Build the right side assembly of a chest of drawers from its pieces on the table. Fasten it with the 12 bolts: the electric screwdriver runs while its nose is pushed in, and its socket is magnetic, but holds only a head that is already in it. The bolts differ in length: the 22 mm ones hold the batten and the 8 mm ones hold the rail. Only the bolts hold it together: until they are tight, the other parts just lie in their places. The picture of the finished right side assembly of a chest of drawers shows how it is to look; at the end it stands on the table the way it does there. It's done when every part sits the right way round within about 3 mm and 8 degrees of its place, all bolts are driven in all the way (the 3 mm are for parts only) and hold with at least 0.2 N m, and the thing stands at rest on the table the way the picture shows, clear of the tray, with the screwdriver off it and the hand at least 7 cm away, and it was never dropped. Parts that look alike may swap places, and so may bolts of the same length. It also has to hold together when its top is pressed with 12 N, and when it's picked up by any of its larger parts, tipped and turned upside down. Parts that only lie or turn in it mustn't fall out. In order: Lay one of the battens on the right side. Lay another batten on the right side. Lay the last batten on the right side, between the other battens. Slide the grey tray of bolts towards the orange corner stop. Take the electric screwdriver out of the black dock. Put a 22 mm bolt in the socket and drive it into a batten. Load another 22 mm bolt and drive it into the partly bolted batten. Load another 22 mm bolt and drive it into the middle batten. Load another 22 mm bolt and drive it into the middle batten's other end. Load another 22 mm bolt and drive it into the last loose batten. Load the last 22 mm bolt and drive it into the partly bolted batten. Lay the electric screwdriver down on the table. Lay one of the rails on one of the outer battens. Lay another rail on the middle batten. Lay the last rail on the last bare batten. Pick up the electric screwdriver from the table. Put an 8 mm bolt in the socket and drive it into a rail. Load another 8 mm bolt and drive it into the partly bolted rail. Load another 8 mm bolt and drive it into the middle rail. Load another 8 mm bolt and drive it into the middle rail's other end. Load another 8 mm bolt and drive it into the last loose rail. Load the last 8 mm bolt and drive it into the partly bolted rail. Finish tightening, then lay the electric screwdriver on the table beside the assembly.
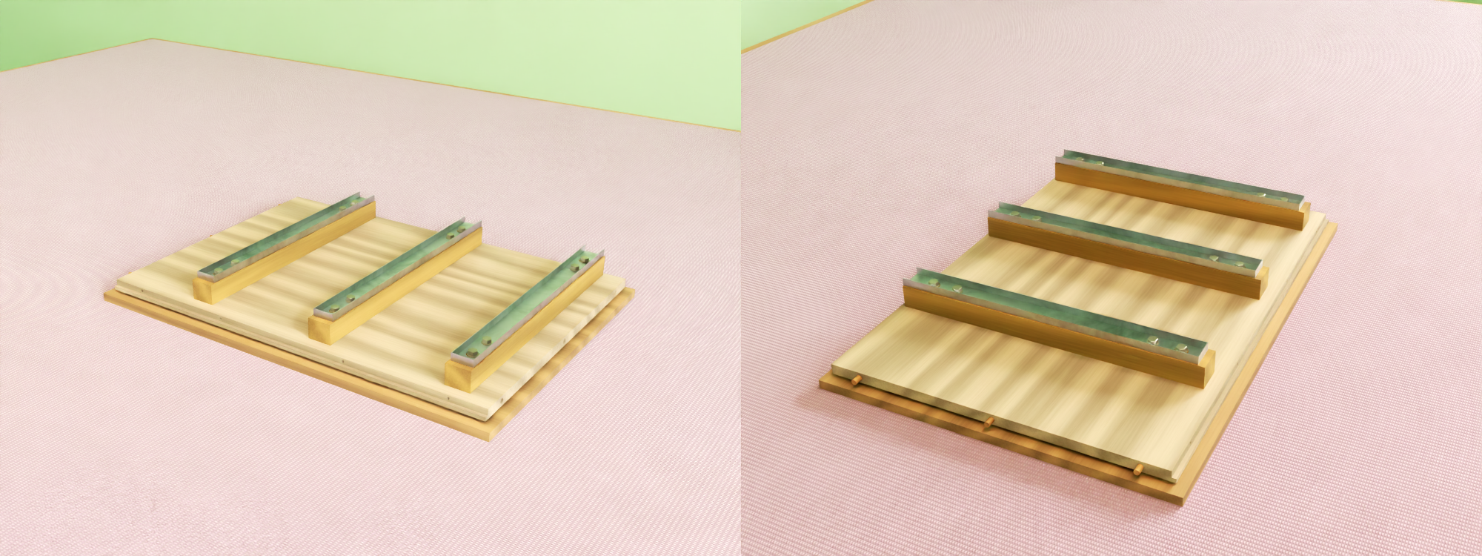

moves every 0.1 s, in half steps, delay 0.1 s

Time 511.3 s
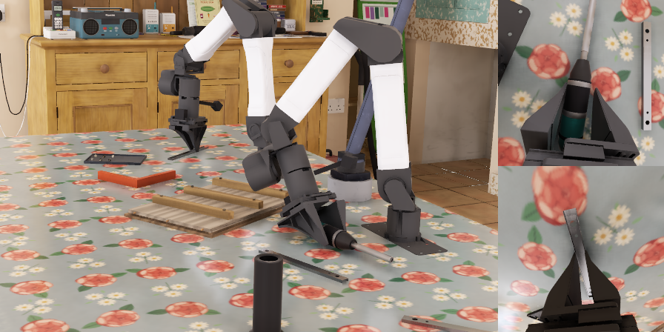C513 R463621808497600493591499458013 L542621605527586457417498444044

hold
L497510503504498502508
hold
hold
L504512506
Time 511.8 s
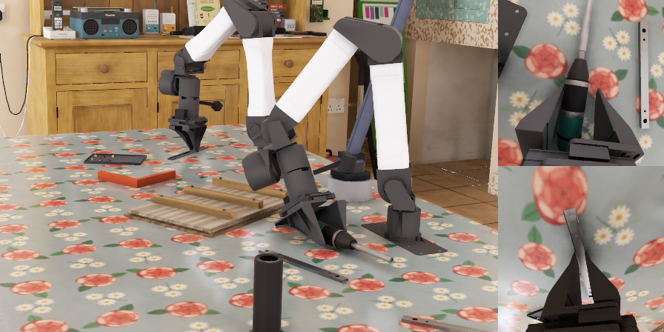C513 R463621808497600493591499458013 L541620605526586456417497445052

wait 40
R500504504
R497494501 L501506507504498502500
R496480498 L501502507502498501500
R491462490 L499496508
R487446479500494500500 L498492510502498501500
R476446453498488499500 L497486512
R465456424497480497500 L498480510
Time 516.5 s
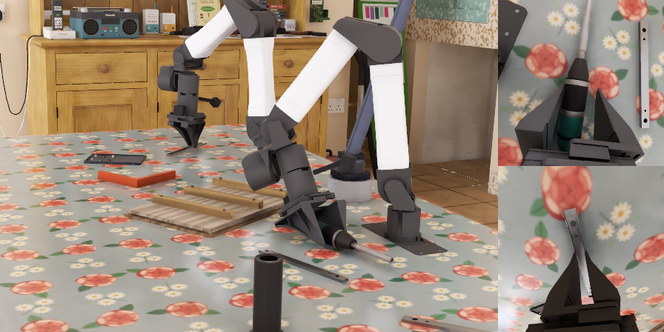C513 R461616808496600494591501459013 L540620605526586456416497445052

R456472399495472496500 L497476512
R450482383495468496500 L496474514
R450488377497466497500 L496474514503496499500
R455488370497466497500 L495476511503496497503
R463486367499466497500 L494480508507496499500
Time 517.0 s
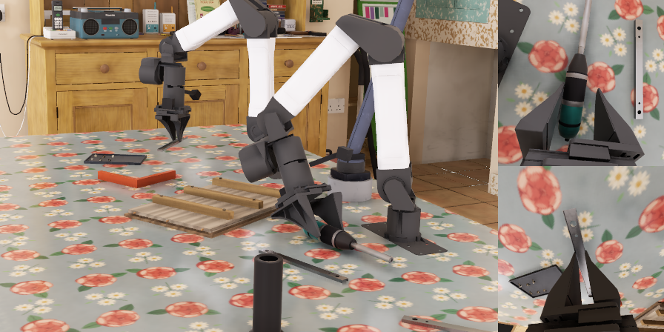C513 R451611791498600492598500479013 L538617607525587456416496445052

R474486363499466497500 L491484507509496499500
R485486361499466497500 L487490505511494500495
R498488362499466497500 L482496501514494502494
R511490361499466497500 L477502497517494501500
R522490362499466497500 L473508493520496504500
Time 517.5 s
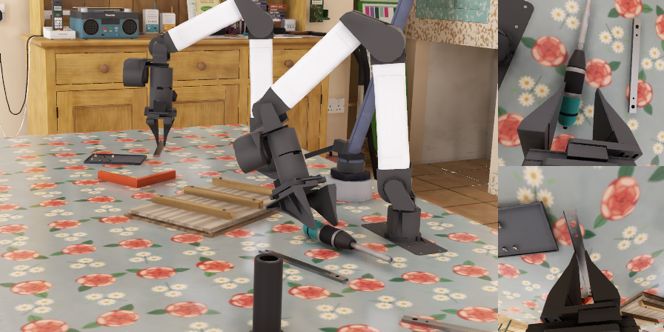C513 R444609764501600491600500507013 L536614608525588461419498442049

R530490363499466497500 L469512487521496507500
R536488363499466497500 L464512483520498509497
R544488371501466498500 L457514478519498512507
R552488379501466498500 L449514472517500516500
R564488386501466498500 L444514468516500520500
